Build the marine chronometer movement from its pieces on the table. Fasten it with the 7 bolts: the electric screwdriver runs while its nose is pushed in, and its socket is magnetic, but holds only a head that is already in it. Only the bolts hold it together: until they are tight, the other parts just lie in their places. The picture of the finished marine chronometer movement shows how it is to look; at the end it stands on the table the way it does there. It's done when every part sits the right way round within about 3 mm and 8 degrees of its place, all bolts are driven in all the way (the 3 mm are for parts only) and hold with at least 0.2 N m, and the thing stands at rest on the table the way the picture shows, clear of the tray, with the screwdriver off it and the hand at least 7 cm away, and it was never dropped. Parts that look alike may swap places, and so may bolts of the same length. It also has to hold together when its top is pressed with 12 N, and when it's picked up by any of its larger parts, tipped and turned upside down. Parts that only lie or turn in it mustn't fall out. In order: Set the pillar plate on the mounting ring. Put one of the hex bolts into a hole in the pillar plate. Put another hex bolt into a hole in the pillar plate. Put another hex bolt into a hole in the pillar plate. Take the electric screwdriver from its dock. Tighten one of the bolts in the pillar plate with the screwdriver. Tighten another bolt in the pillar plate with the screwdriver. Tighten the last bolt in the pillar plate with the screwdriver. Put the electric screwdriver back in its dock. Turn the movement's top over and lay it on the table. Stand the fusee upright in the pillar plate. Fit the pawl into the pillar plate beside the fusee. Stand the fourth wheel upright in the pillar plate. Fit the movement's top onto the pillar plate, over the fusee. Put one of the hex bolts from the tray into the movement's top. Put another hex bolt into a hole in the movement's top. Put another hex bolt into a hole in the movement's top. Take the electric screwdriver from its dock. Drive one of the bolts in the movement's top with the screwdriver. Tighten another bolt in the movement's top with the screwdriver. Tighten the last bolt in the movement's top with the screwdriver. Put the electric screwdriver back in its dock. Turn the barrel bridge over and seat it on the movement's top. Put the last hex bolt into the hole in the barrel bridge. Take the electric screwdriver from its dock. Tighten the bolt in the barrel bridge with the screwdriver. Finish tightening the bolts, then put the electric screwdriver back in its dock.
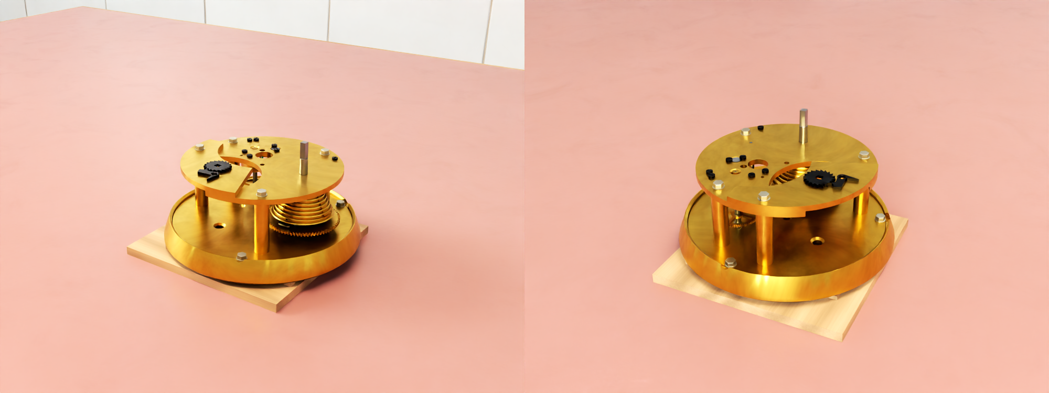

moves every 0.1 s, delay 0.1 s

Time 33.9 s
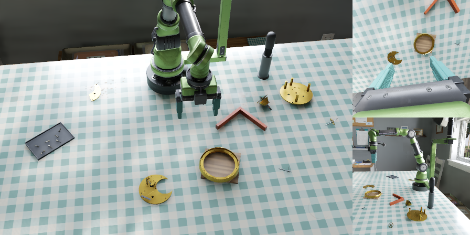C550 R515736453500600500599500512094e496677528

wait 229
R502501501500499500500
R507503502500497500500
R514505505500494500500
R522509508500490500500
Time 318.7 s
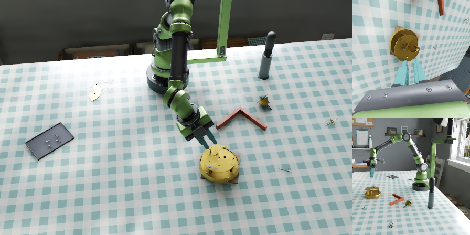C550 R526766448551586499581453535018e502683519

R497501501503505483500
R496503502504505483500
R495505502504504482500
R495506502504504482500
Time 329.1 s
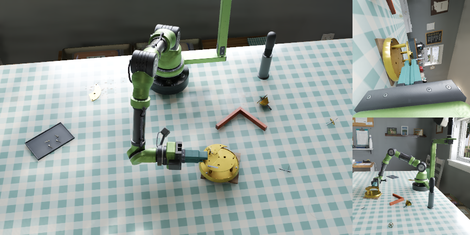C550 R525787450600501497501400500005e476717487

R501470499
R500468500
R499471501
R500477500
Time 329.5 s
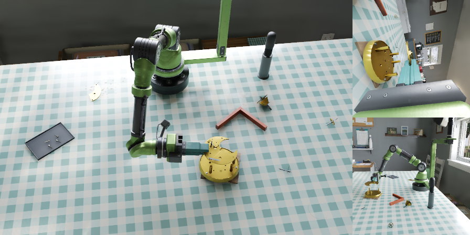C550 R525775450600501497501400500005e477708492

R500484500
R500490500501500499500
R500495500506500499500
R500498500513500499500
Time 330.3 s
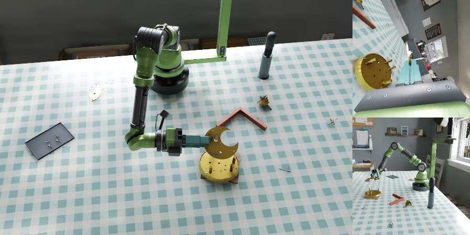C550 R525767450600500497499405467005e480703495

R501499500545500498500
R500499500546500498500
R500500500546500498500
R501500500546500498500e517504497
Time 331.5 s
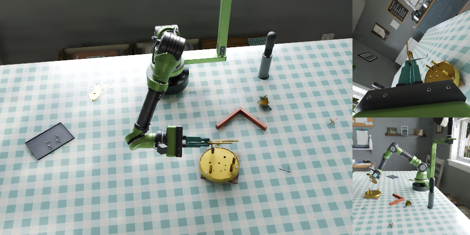C550 R525767450600500497498575434005e495706492

R500499500540500498500e501500500
R500500500532500498500e496499501
R500499500522500499500e495498501
R499500501514500500500
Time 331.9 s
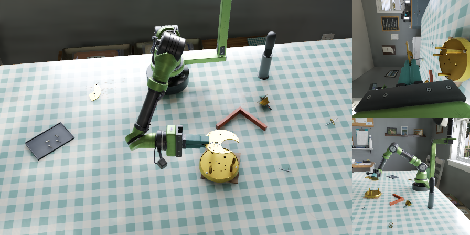C550 R525767450600500497500599487005e495706492

R494502502
R489506504500501501500
R481510507498501503500
R474513510497501505500
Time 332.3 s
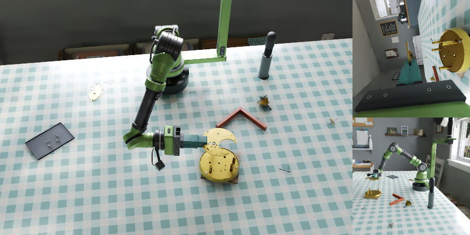C550 R523769451600501496499600499005e493706492

R467517513496501506500
R462519516495502507500
R461520518495502507500
R462520519495502507500
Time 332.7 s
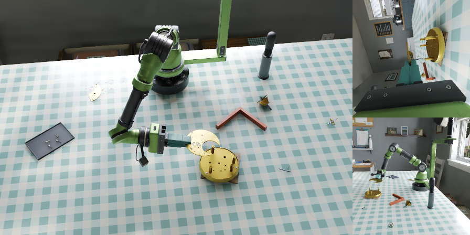C550 R509776457599510494489599493005e485707492

R463519521494502508500
R465518522494501508500
R470517519496501506500
R476514514497501505500
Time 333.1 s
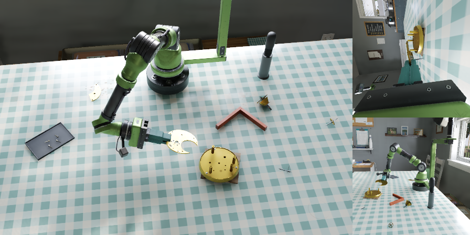C550 R491785467597523489476596484005e473708493

R483510511498501504500
R490506507498500502500
R495502503
R499500501500500500500
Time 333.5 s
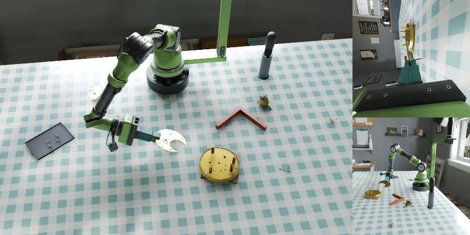C550 R484789471596527488471594482005e469709493

hold
hold
hold
hold
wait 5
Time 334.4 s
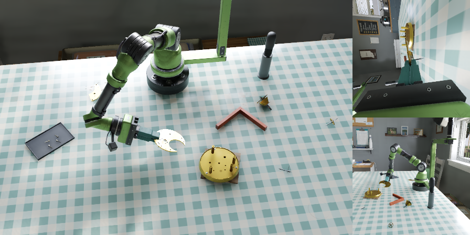C550 R484789471595527488471594482005e470709493

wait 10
R500501500500500500500
R500502499501501501500
R500504499501501502500
R500506500501501502500
R500507500502501502500
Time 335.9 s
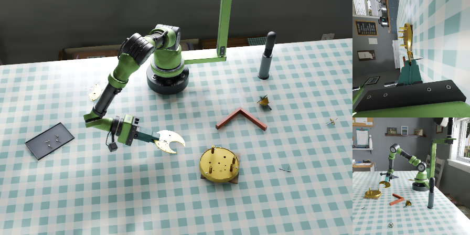C550 R484791471594530487468593483005e471710492

R500507499502501502500
R500506499
R500505500
R500503500
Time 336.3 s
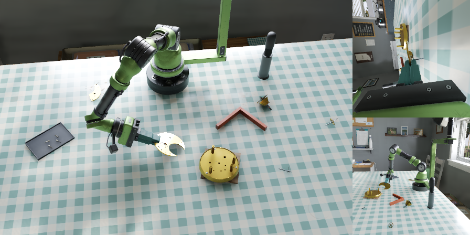C550 R484794471594532487466593485005e472711491

R500502500
R500501500500500500500
hold
hold
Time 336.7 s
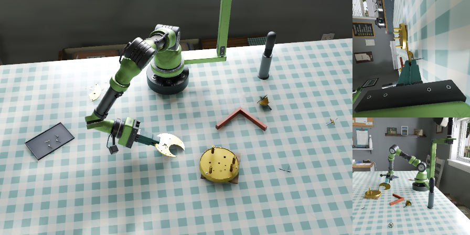C550 R484795471594533487465593485005e472712491

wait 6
R500500500500500500509
hold
R500500500500500500515
R500500500500500500511
hold
hold
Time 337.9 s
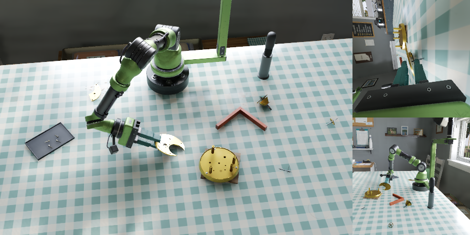C550 R484795471593533487465593485019e472712491

hold
R498499501
R496499501
R493498501
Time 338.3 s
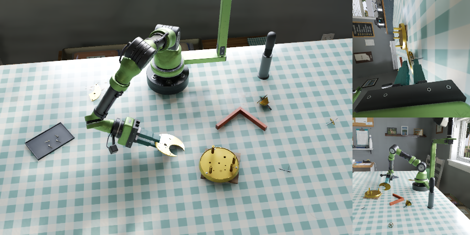C550 R484795471594533487465593485016e472711491

R490496502
R487493502
R484491502
R484489502
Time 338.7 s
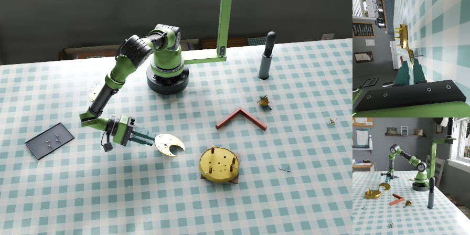C550 R479792472593533487465593485016e469711492

R485488501
R488489501
R491491501
R496495501
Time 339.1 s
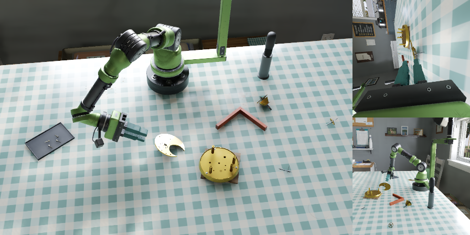C550 R472787472593533487465593485016e465708496

hold
hold
hold
hold
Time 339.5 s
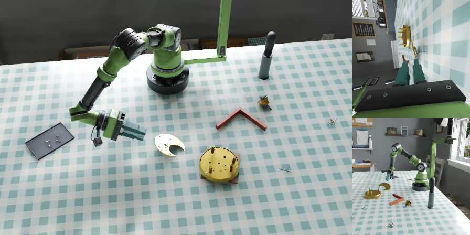C550 R472787472594533487465593485016e464707496

hold
hold
hold
hold
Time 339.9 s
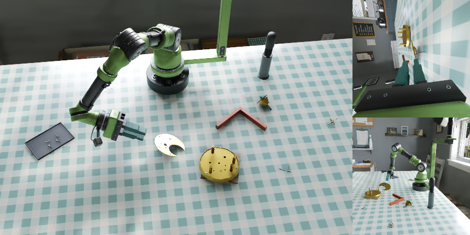C550 R472787472594533487465593485016e464707496

hold
hold
hold
hold
